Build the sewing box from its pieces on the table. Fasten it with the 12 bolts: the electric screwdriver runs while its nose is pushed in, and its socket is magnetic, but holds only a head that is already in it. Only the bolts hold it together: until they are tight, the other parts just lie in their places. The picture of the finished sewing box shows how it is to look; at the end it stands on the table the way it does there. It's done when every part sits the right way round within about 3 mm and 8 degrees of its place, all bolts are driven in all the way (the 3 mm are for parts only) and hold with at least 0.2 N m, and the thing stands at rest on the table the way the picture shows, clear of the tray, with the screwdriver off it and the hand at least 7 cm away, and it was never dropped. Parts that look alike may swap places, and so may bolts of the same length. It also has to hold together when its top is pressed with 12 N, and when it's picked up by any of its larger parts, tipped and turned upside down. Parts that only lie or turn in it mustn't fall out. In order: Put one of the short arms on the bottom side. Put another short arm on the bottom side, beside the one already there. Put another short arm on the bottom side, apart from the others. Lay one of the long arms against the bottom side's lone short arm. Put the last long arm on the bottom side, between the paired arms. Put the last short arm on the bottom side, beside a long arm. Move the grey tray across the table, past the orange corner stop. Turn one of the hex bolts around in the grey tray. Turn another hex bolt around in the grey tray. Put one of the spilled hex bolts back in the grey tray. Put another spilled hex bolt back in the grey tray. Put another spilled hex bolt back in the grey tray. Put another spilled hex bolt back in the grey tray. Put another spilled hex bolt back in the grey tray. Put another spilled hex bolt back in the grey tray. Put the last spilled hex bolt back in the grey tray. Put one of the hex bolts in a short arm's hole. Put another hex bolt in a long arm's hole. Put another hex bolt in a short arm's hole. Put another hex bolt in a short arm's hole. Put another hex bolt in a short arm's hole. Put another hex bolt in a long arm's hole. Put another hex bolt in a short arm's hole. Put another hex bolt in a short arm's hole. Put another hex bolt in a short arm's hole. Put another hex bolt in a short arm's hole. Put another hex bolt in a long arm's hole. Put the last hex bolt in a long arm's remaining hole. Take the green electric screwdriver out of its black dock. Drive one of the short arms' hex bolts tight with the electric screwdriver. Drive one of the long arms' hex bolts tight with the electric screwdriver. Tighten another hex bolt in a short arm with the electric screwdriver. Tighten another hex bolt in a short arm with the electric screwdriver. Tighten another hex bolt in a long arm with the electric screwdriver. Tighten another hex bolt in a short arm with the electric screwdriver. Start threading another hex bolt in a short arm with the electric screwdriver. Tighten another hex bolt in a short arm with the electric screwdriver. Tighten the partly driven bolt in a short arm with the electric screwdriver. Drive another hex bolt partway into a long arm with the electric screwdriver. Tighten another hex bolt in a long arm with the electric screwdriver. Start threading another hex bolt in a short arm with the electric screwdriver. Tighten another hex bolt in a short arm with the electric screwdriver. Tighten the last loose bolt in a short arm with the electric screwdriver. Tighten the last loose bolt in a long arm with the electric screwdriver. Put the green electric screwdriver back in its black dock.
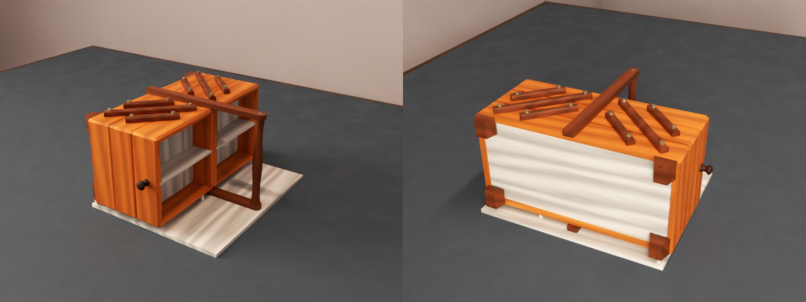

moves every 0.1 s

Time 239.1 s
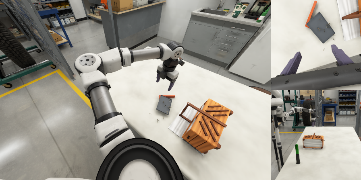C549 R544617363500600500560500420083e460559328 E505549

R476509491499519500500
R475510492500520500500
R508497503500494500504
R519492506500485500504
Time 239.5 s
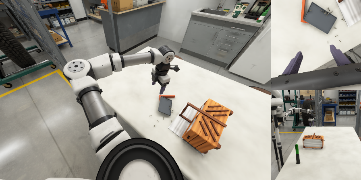C549 R536621360501600500541500409076e455561325 E505549

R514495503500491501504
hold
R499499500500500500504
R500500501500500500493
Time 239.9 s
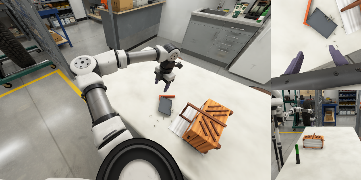C549 R541618362500600500554500416070e458559327 E505549

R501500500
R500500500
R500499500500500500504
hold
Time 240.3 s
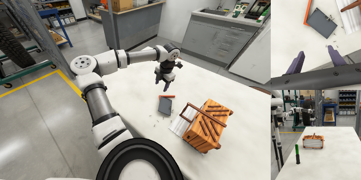C549 R541618362500600500554500416063e458559327 E505549

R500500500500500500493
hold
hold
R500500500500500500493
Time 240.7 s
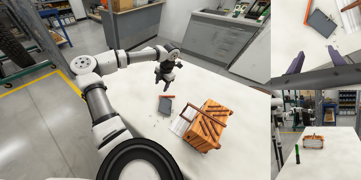C549 R541618362500600500554500416065e458559327 E505549

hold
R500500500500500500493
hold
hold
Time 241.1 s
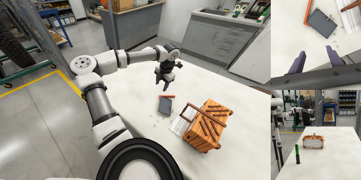C549 R541618362500600500554500416051e458559327 E505549

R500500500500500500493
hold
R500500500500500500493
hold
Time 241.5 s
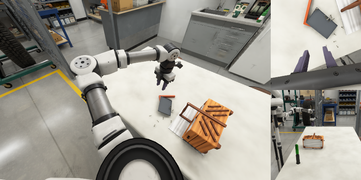C549 R541618362500600500554500416037e458559327 E505549

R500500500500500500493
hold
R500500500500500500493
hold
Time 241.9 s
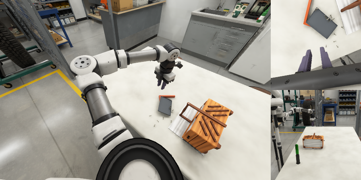C549 R541618362500600500554500416023e458559327 E505549

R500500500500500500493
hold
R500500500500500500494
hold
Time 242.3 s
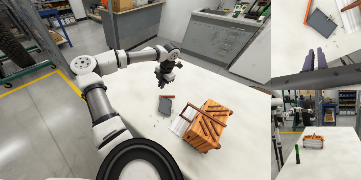C549 R541618362500600500554500416010e458559327 E505549

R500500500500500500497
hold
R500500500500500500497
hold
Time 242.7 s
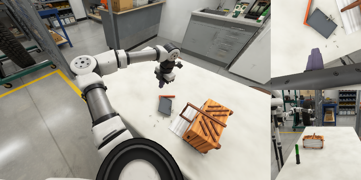C549 R541618362500600500554500416000e458559327 E505549

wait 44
R500500500500500500540
R501499500500500500540
R503497500500499499540
R507498500500498499540
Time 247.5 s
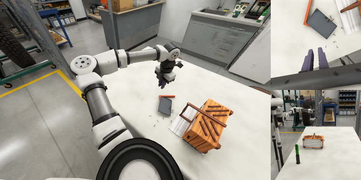C549 R542618362500600500554500416013e458559327 E505549

R512502500500495500540
R518509500499491500540
R522514501500487500540
R523520501500485500540
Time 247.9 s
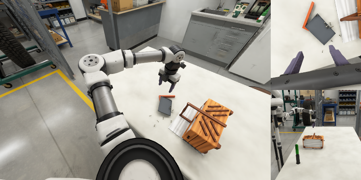C549 R550622362501600500566499425078e463560330 E505549

R522524501500483500539
R519528501500482500500
R515530501500481500500
R511532500501482500500
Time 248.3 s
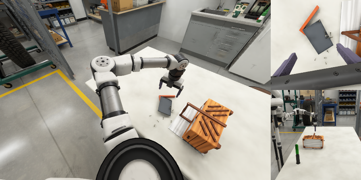C549 R556632362500600499581499441110e471564334 E505549

R509532499501482500500
R507530499500483500500
R505527500500485499500
R502523500500489499500
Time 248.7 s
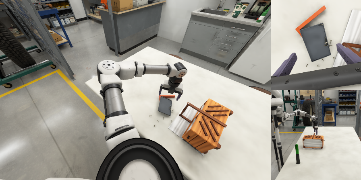C549 R559644362500600500593500463110e474570336 E505549

R501519500501493500500
R501514500500496500500
R500509500
R499505500
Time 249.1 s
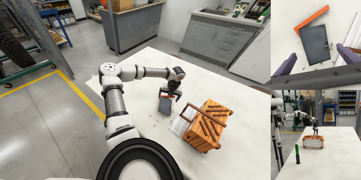C549 R560651362501600500595499470110e475573337 E505549

hold
hold
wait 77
R501504500500500502497
R501511500500500506507
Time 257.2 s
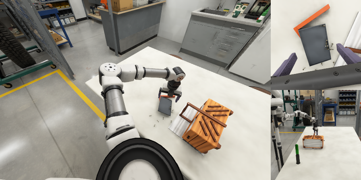C549 R560651362501600500595499469110e475573337 E505549

R501517499500500510500
R501519499501500511500
R501518498501500510500
R500518498500500510500
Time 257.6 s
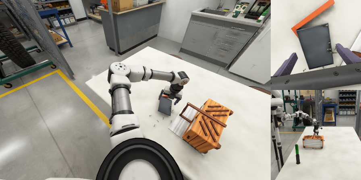C549 R560659362486599500594514470107e485574339 E505549

R499515498500500508500
R499511500
R498508500
R498507500500500500500
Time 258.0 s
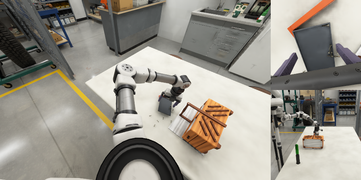C549 R560664361479598500593520470107e490576340 E505549

R499507500
R499507500
R499505500
hold
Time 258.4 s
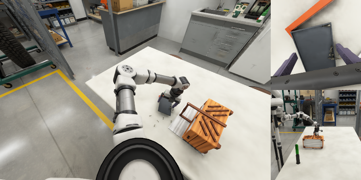C549 R559667361479598500593520469107e490578340 E505549

R500501500
R500501499500500500492
hold
hold
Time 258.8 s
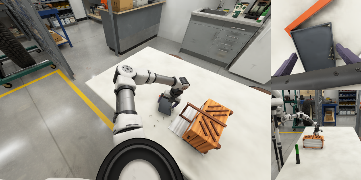C549 R559667361479598500593520469107e490578340 E505549

hold
R500499500500500500492
hold
R500499500500500500492
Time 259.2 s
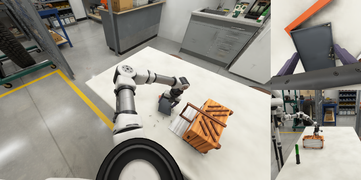C549 R559667361479598500593520469096e489578340 E505549

hold
hold
hold
hold
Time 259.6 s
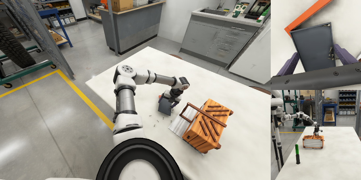C549 R559667361479598500593520469096e490578340 E505549

hold
hold
hold
hold
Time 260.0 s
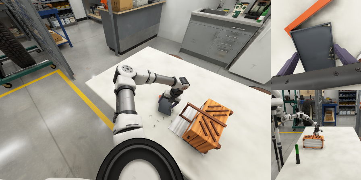C549 R559667361479598500593520469096e490578340 E505549

hold
hold
hold
hold
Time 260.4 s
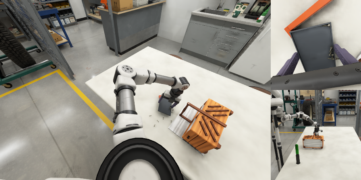C549 R559667361479598500593520469096e490578340 E505549

hold
hold
hold
hold
hold
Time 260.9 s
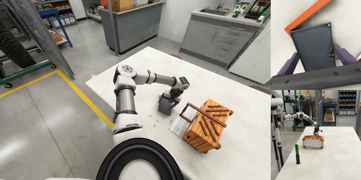C549 R559667361479598500593520469096e490578340 E505549

hold
hold
hold
hold
hold
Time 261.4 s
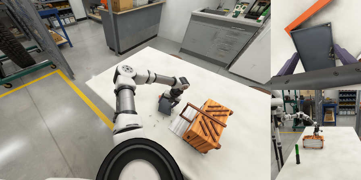C549 R559667361479598500593520469096e490578340 E505549

hold
hold
hold
hold
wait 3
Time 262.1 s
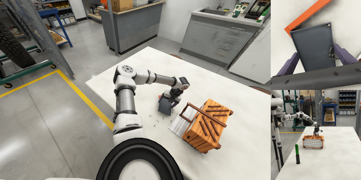C549 R559667361479598500593520469096e490578340 E505549

hold
hold
hold
hold
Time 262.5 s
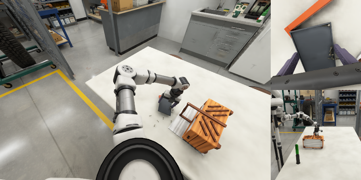C549 R559667361479598500593520469096e490578340 E505549

hold
hold
hold
hold
hold
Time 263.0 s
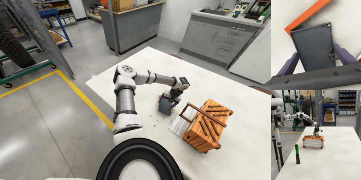C549 R559667361479598500593520469096e490578340 E505549

hold
hold
hold
hold
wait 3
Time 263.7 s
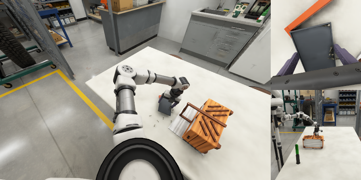C549 R559667361479598500593520469096e490578340 E505549

hold
hold
R500497500
R500495500
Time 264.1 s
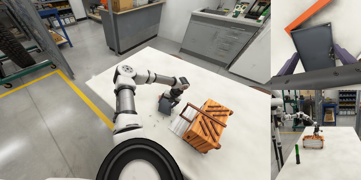C549 R559667361479598500593520469096e489578340 E505549

R500493500
R499492500500500498500
R497491500500500494500
R495488500500500491500
